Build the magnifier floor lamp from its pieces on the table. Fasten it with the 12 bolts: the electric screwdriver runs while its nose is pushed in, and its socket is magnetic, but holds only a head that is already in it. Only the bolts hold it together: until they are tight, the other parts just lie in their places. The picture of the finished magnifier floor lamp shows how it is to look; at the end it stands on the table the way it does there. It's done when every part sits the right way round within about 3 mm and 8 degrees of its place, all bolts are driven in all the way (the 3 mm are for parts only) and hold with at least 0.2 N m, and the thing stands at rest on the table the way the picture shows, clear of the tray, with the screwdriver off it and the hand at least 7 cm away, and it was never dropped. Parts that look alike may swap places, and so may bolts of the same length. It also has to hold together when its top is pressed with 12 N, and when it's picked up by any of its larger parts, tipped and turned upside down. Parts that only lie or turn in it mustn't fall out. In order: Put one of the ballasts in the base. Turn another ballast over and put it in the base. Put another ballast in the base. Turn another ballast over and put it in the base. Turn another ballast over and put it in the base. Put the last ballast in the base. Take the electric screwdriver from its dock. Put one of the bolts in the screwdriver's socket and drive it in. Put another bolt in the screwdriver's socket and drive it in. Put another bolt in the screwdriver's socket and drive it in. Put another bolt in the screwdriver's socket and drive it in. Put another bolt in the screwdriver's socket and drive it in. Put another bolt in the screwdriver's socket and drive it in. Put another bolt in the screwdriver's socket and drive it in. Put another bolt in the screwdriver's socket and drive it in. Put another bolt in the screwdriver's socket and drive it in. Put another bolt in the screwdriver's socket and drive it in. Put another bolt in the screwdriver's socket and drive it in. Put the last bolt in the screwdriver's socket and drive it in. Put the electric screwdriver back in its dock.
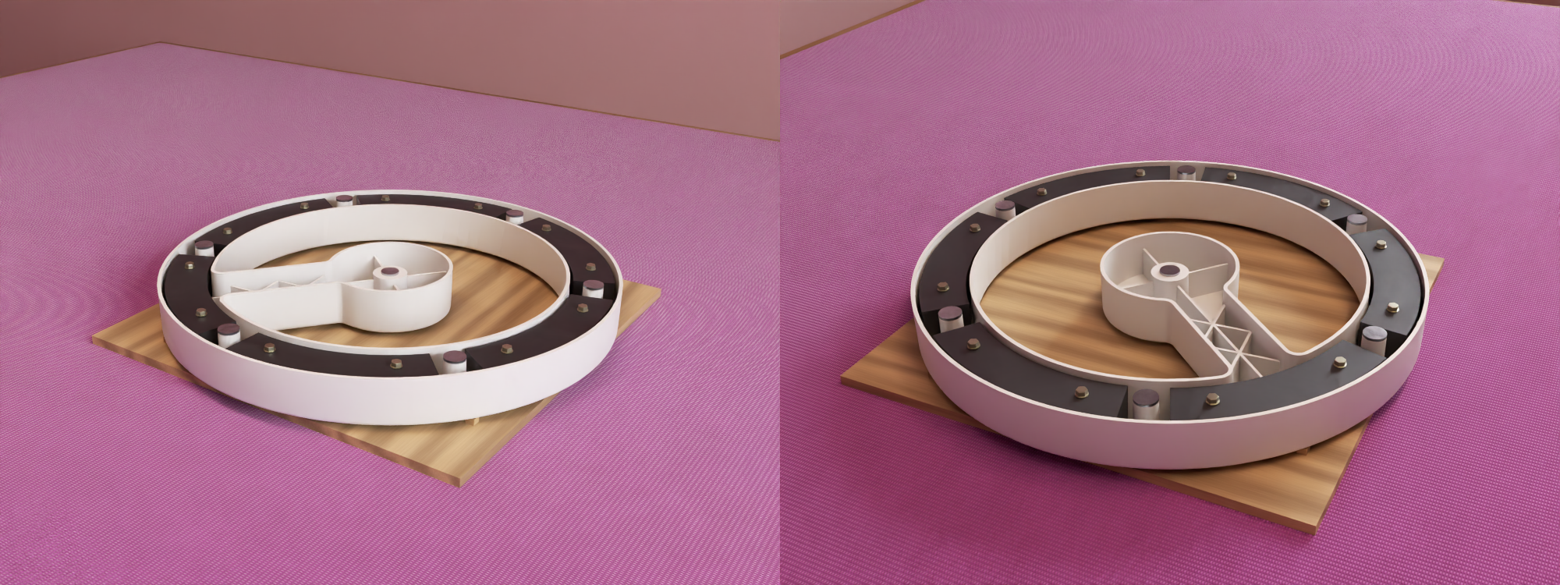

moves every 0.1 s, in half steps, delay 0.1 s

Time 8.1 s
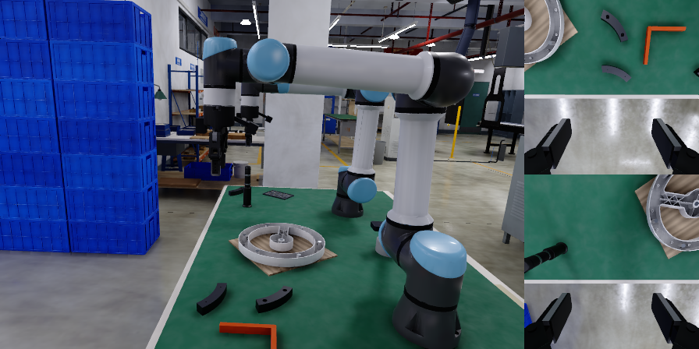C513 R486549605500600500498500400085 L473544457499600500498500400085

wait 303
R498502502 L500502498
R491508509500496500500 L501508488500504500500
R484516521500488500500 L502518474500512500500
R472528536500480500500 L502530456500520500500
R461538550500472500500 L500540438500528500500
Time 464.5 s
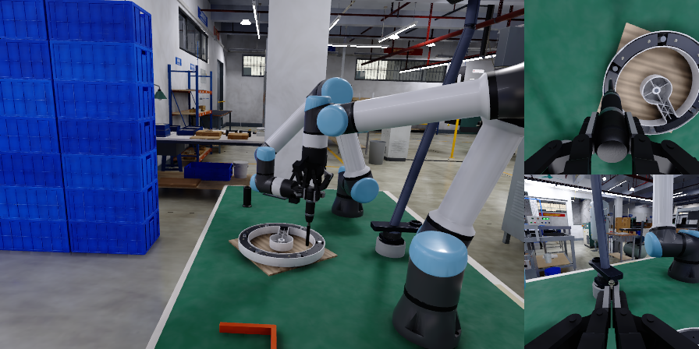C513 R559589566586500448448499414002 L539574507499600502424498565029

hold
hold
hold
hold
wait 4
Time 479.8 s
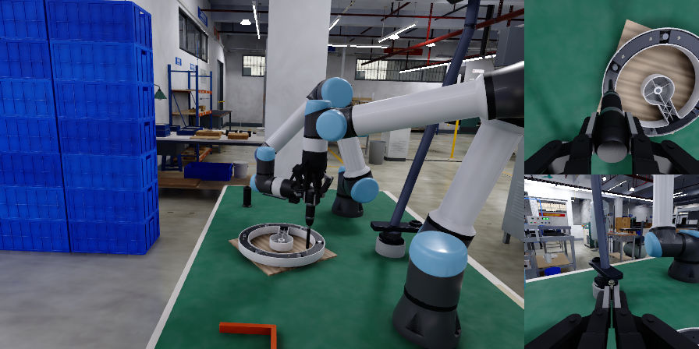C513 R559589566586500448448499414002 L540577508499600503424498565029

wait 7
L500500500
L500502500
L500504500
L500506498
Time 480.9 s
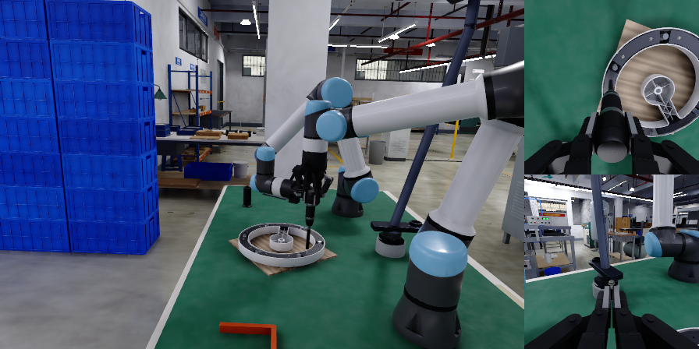C513 R559589566586500448448499414002 L540578508499600503424498565029

L500508498
L500508500
L500508498
L502504496
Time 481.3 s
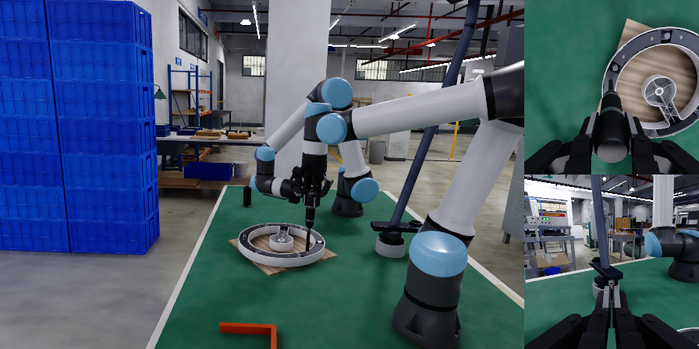C513 R559589566586500448448499414002 L540580508500600503424498565029

L504502496
L504502496
L504502496
L502504498
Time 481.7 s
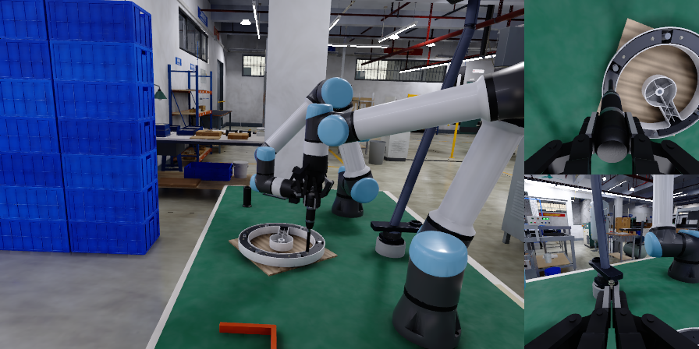C513 R559589566586500448448499414002 L540580507499600503424497565029

L498504500
L496506502
L498508504
L500510502
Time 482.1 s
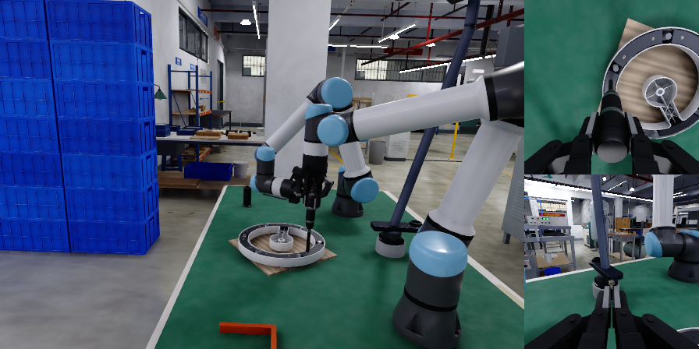C513 R559589566586500448448499414002 L540580507500600503424498565029

L500510500
hold
hold
L500506500
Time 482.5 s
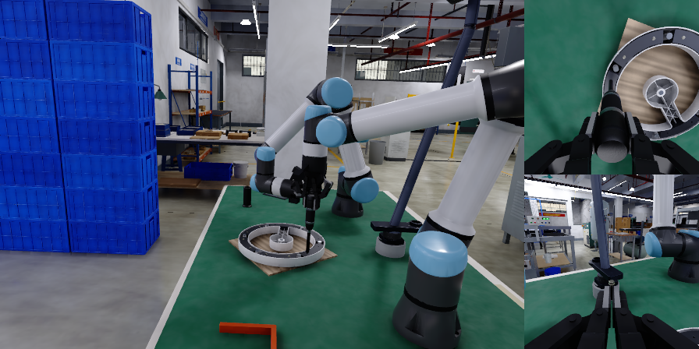C513 R559589566586500448448499414002 L540581507500600502424498565029

hold
hold
L500506502
hold
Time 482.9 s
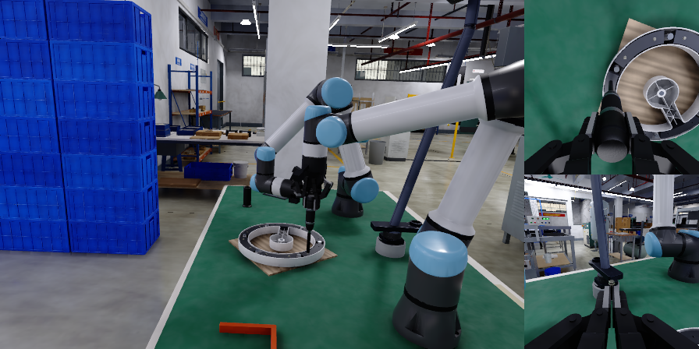C513 R559589566586500448448499414002 L539581507499600501424498565029

hold
L500506500
hold
hold
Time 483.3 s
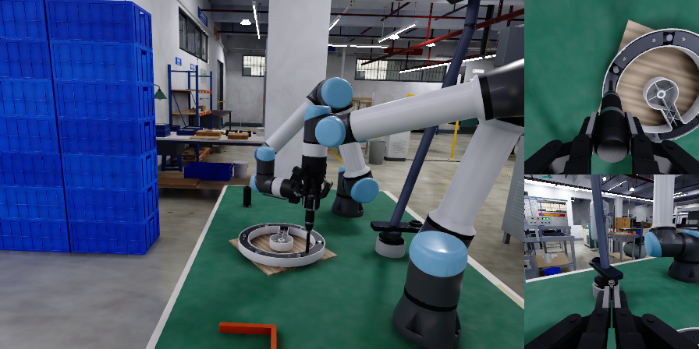C513 R559589566586500448448499414002 L540581508498600502424498565029

hold
hold
hold
L502508500502502500500
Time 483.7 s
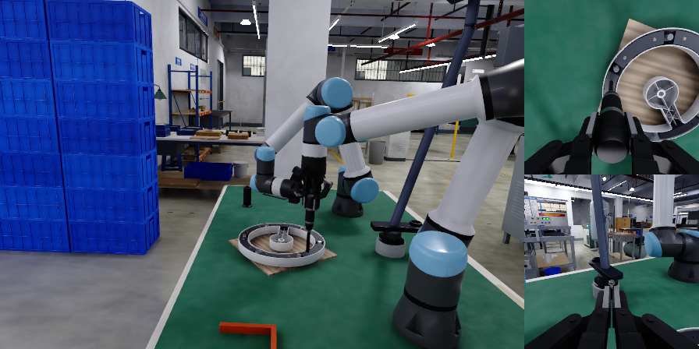C513 R559589566586500448448499414002 L540581507500600502424499565029

hold
hold
hold
hold
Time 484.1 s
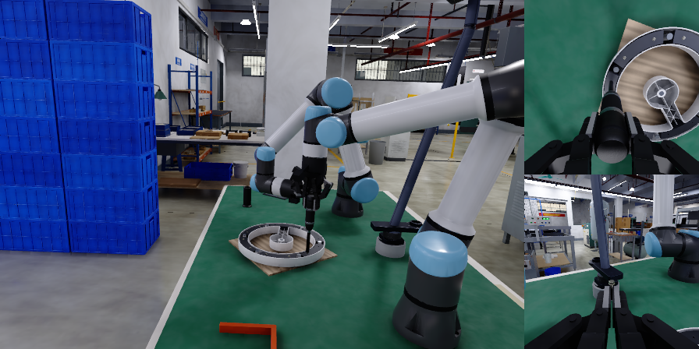C513 R559589566586500448448499414002 L540581507499600502425498566029

hold
hold
hold
hold
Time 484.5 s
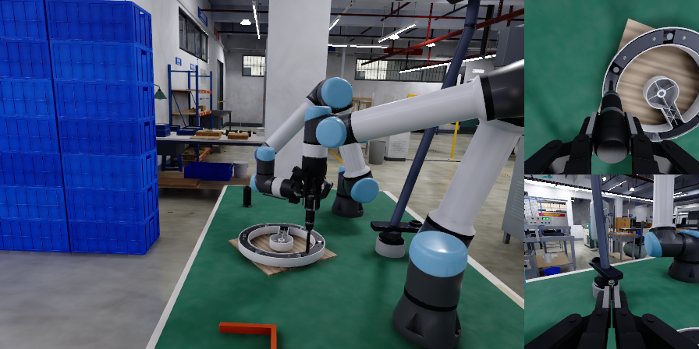C513 R559589566586500448448499414002 L540581507499600502425498566029

L500508502
hold
hold
L500506500
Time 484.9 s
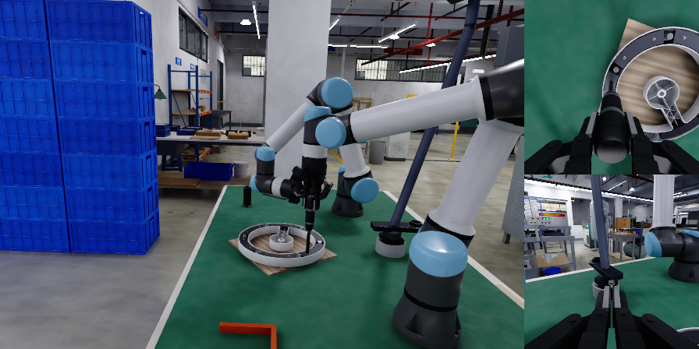C513 R559589566586500448448499414002 L540582507500600502425499566029

L500508500
hold
hold
hold
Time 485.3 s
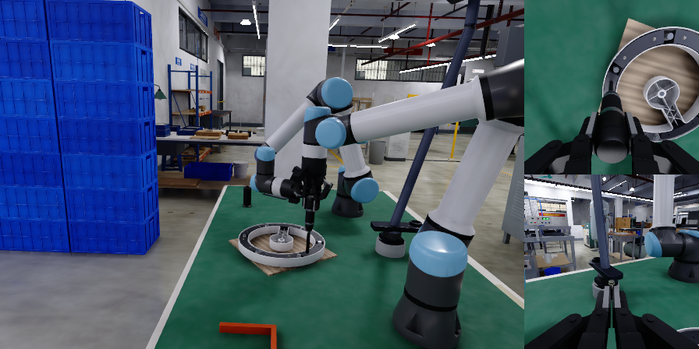C513 R559589566586500448448499414002 L540582507500600502425498566029

hold
L500508500
hold
hold
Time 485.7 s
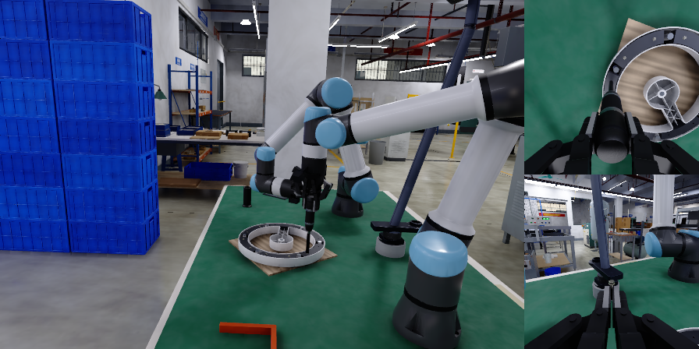C513 R559589566586500448448499414002 L540582507500600502425498566029

L502508502
hold
L500508500
L500508500
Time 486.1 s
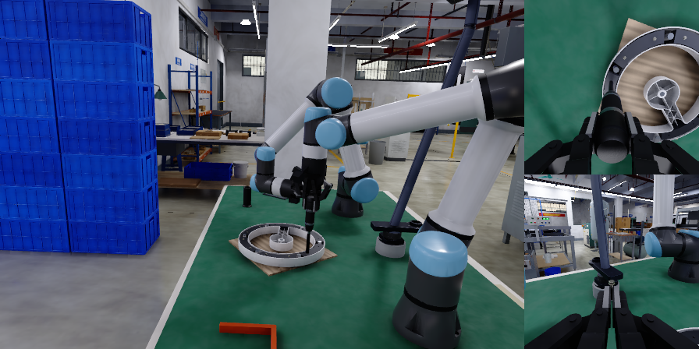C513 R559589566586500448448499414002 L540582507500600502425498566029

hold
hold
hold
hold
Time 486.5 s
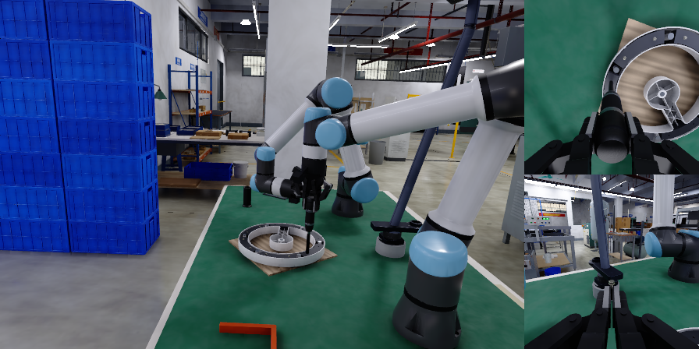C513 R559589566586500448448499414002 L540582507500600502425498566029

hold
hold
hold
hold
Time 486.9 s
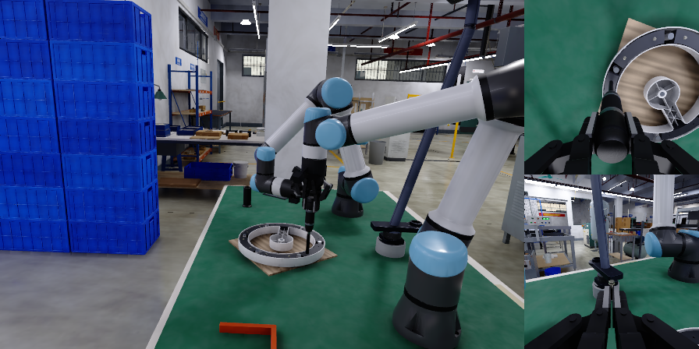C513 R559589566586500448448499414002 L540583507500600502425498566029

hold
hold
hold
hold
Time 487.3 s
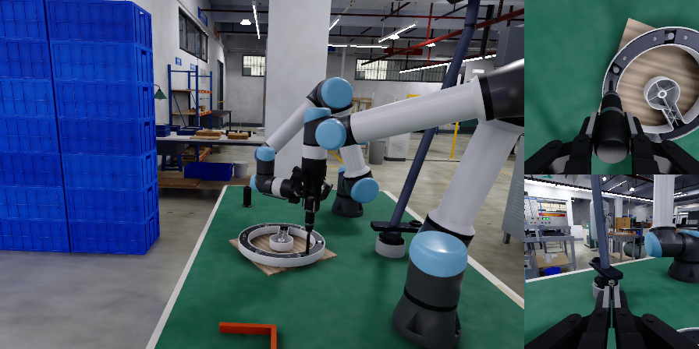C513 R559589566586500448448499414002 L540583507500600502425498566029

hold
hold
L500508500
hold
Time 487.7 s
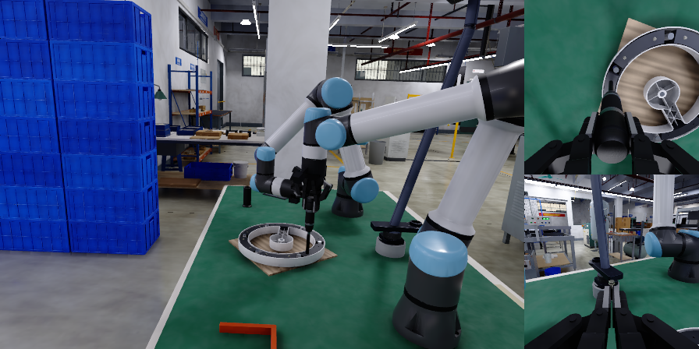C513 R559589566586500448448499414002 L540583507500600502425498566029

hold
hold
hold
hold
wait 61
